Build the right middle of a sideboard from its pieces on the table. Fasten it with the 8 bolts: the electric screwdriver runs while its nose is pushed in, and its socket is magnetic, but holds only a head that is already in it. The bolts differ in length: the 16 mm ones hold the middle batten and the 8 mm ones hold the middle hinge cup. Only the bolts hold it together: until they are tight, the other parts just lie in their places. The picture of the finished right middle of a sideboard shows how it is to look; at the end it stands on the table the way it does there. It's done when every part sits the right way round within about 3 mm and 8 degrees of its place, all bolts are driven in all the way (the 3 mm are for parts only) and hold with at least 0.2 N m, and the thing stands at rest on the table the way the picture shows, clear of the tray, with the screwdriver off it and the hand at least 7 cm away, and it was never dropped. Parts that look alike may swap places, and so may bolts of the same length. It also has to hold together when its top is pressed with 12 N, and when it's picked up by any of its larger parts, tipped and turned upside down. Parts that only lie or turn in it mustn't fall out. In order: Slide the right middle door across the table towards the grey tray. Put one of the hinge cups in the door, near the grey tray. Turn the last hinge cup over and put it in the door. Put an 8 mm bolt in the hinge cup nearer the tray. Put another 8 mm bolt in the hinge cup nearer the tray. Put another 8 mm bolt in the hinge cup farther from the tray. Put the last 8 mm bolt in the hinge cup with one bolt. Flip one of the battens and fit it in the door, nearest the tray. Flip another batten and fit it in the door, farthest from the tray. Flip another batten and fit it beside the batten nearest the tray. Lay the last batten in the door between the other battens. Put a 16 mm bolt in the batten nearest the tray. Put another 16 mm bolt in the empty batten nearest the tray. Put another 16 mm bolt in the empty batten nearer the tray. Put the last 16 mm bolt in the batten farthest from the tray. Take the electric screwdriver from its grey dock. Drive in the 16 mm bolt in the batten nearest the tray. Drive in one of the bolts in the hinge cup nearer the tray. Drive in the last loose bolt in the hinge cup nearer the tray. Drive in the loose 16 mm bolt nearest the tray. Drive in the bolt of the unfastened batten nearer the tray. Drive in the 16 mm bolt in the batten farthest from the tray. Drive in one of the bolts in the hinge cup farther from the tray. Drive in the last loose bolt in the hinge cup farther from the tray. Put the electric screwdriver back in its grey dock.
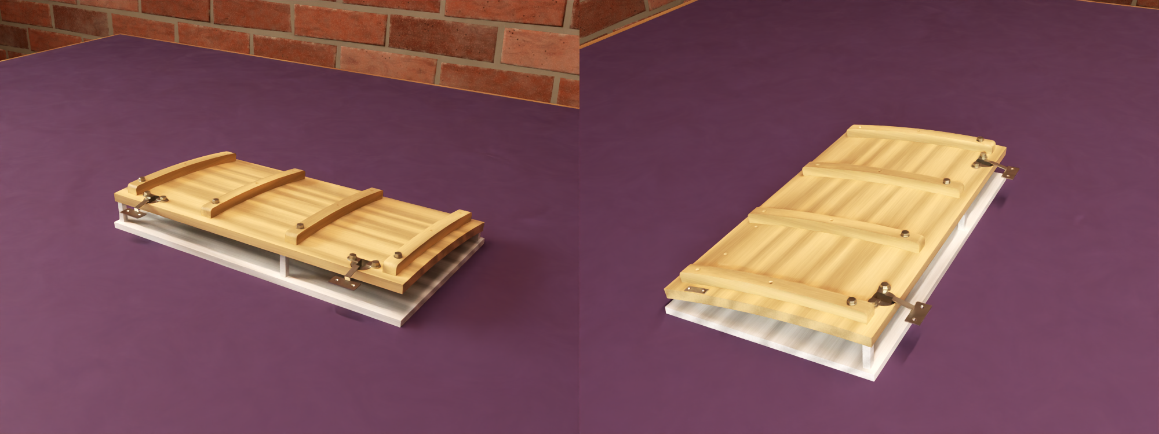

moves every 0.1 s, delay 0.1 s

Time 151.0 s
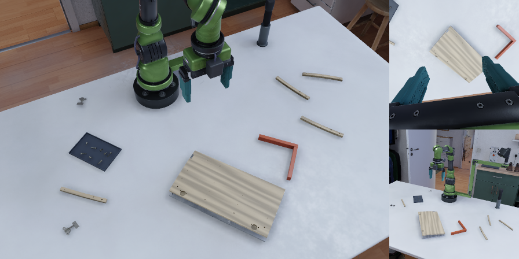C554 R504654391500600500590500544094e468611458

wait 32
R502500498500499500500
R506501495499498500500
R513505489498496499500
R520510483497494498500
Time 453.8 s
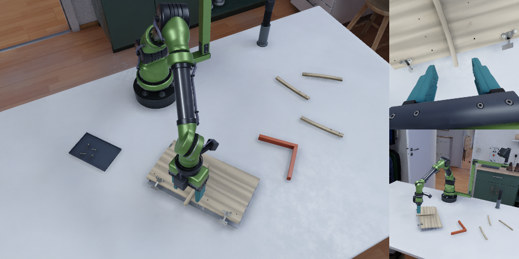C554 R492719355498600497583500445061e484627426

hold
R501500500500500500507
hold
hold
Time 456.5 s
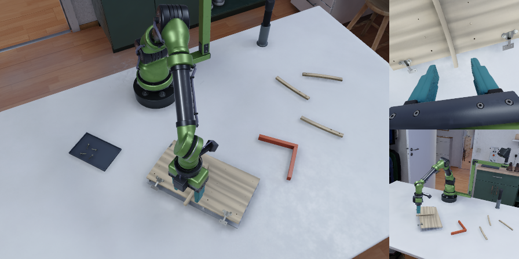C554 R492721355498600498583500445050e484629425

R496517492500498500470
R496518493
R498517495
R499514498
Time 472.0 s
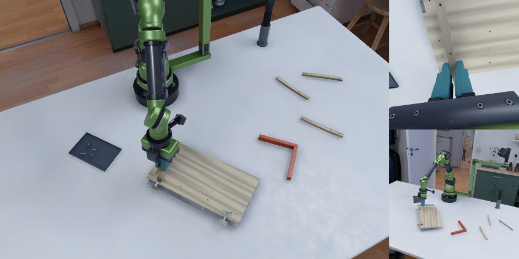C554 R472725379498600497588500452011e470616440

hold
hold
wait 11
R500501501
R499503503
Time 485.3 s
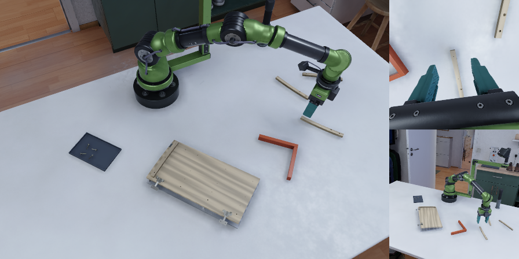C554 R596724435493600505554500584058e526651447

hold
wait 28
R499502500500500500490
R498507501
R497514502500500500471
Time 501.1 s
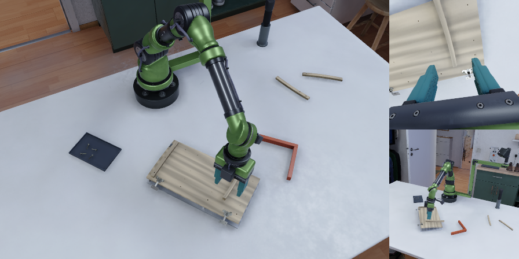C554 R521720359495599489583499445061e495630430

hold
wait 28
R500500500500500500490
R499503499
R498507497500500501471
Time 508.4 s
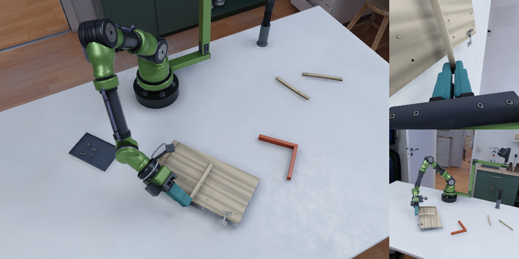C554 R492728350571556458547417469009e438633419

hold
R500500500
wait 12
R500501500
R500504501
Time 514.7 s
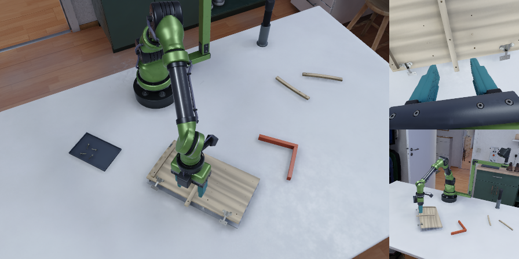C554 R495719358500600500588501452056e481627426

hold
hold
hold
R501501501500500500497
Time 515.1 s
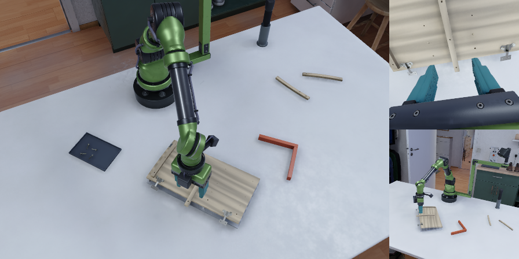C554 R494719358500600500588500452061e480627426

hold
R500500500
hold
hold
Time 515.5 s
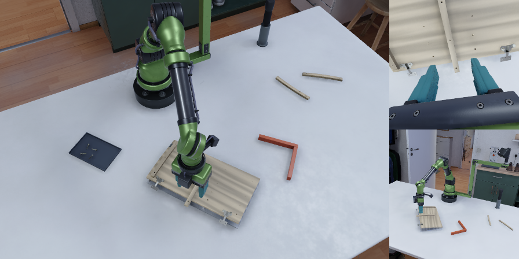C554 R495720358500600500588500452058e481627426

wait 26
R500501500500500500490
R501504501500499500500
R501509502500499500471
R502514503500499500500
R502517504500499500466
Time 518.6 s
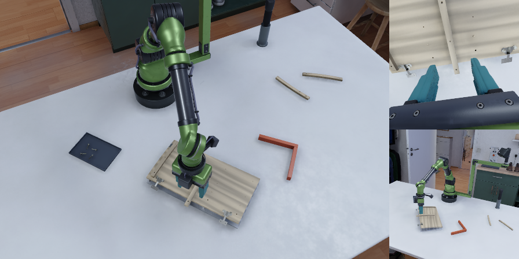C554 R495722359500600500588500453047e481627425

R502518504
R501517503
R501513501
R500508500
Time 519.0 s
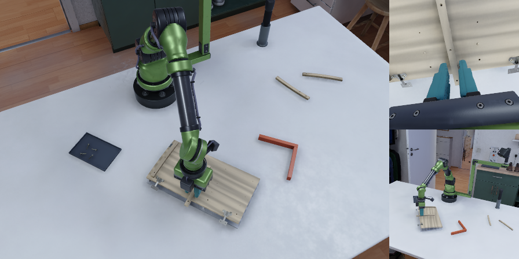C554 R496730360500600500588501453020e482629423

R500504500
R500501500500499500480
hold
hold
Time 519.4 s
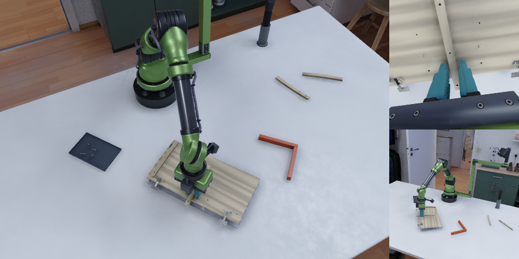C554 R496732360500600500589500454020e482630422

R500500500
hold
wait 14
R500499500
R500497500
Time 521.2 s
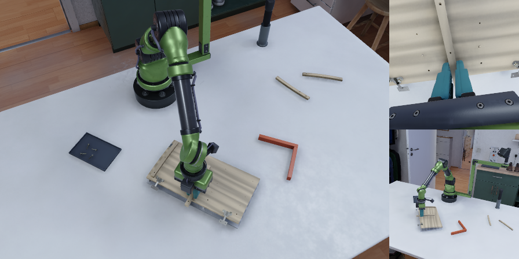C554 R496731360500600500589500454011e482630423

R502493499
R506488498
R513483495499501500500
R521481493
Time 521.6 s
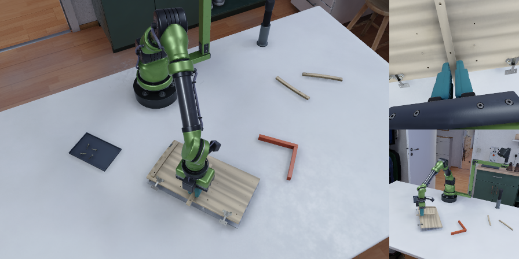C554 R499726359500600500589500453011e483629424

R530483490499500500500
R537488487499500501500
R539495487498501501500
R538502488
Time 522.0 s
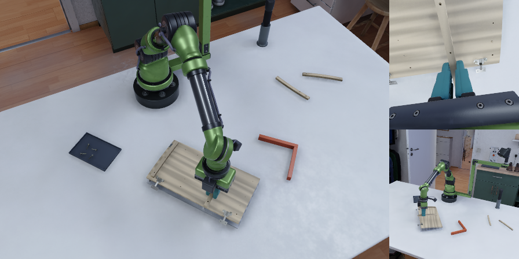C554 R514721354498600498588501453011e490633422

R532507490499500500500
R523509493499500500500
R515509495
R508507497
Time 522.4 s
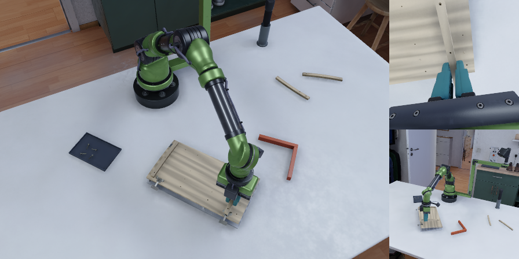C554 R525724350498600497588500452011e496641419

R504505498
hold
R500500500
hold
hold
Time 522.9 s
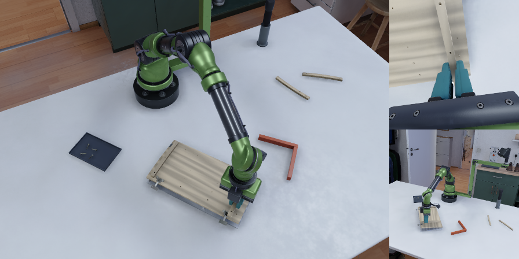C554 R526725350498600497588500452011e496642418

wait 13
R503503501
R506506502
R509508502
R510510502
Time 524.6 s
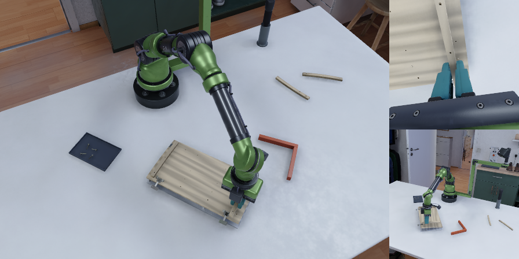C554 R528728350498600497588500452011e498643418

R507509502
R504506501
R502504501
R501504500
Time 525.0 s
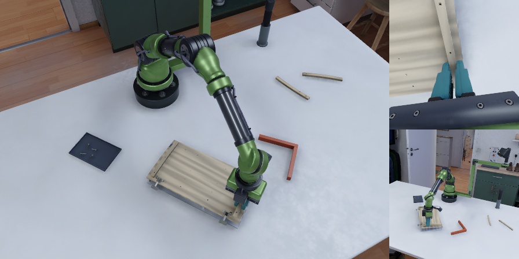C554 R530731351498600497588500452011e499645417

R500504500
R500503500
hold
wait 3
R500501500500500500515
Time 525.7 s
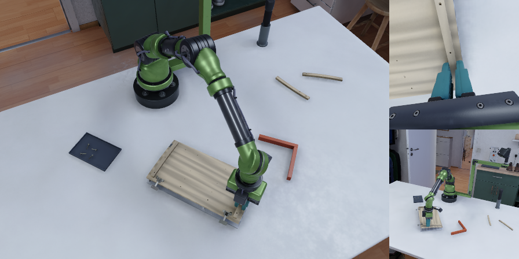C554 R530732351498600496588500452011e499645417

R500501500500500500509
hold
hold
hold
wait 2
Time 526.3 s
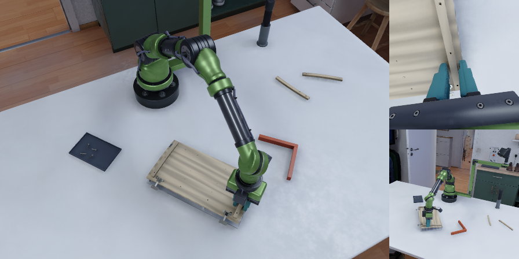C554 R530732351498600496588500452020e499645417

R500497500
R500494500500500500514
R500489500
R500485500500500500524
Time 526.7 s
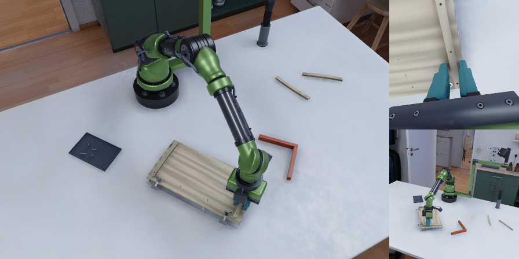C554 R530729351498600496588500452027e499644418

R500486500
R500490500
R499494500
hold
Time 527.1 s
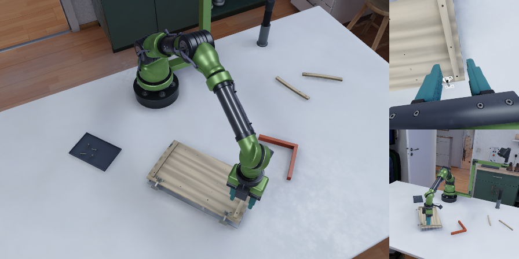C554 R530725351498600496588500452044e498642419

hold
hold
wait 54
R501499501
R502496504500499500500
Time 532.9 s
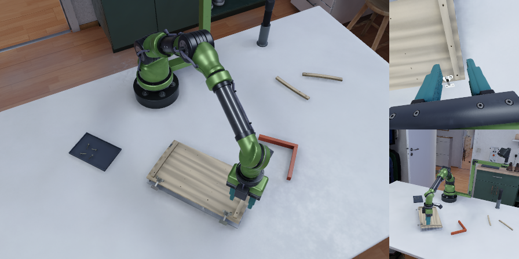C554 R530725351498600496588500452044e498642419

R503491510500497500500
R507487518501495500500
R511484526501493500505e503483520
R515484536501490500500
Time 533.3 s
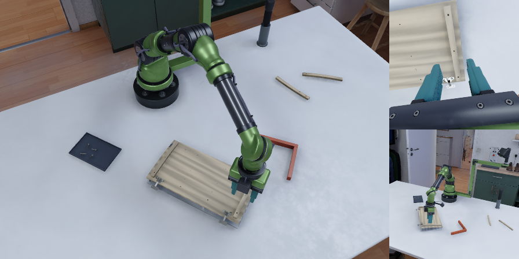C554 R533720357498600497590500457044e499637425

R517486543501489500503
R517489546501488500500
R517492547502488500500
R516494546502488500500
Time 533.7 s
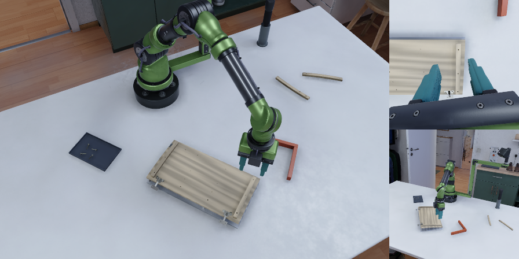C554 R540714376499600498597500474047e498627437

R515496546502487500500
R515497546502487500500
R516497547502487500503
R518498547501488500500
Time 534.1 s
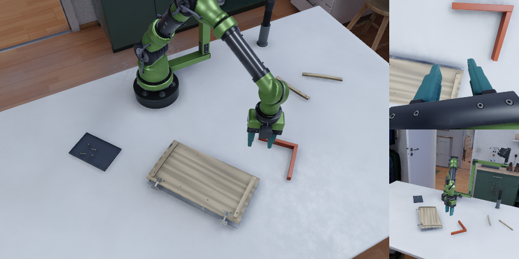C554 R547713397500600500600500493047e496622446

R519499546501488500504
R518500546502488500500
R517501546502487500500
R516502546502487500500
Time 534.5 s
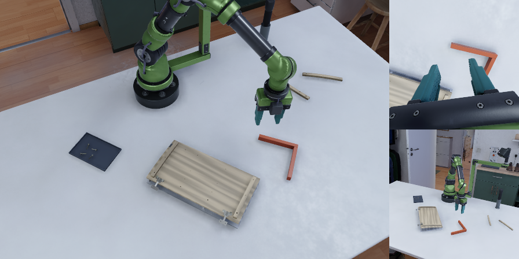C554 R556712417500600502599500513051e496620452

R517502547502488500500
R517503547501488500500
R516504547501487501504
R515504547502487501500
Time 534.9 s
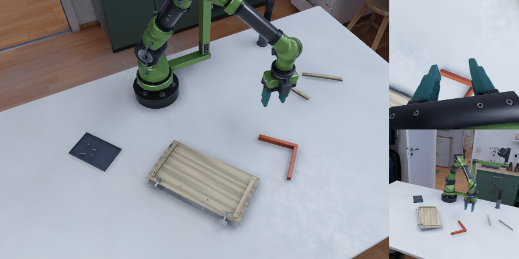C554 R563714438499600503595500532051e499620458

R516505548502488500500
R517506548501488500500
R518506547501487500500
R517508546502488501500e517511506
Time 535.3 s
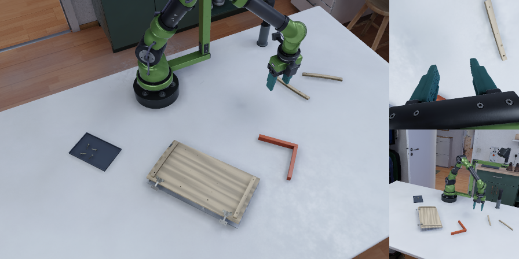C554 R571716459497600505587500550055e505623463

R514509543501489501500e517512502
R513511537501490500500e516513500
R512512532501491500505
R509511524501493500500e514513500
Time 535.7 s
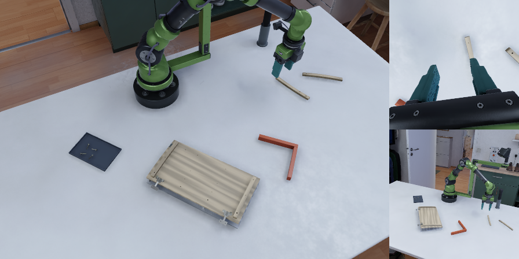C554 R577720477495600505577501564055e513629464

R507510518501496500503
R505508509501498500500
R502505506500498500500
R501502502
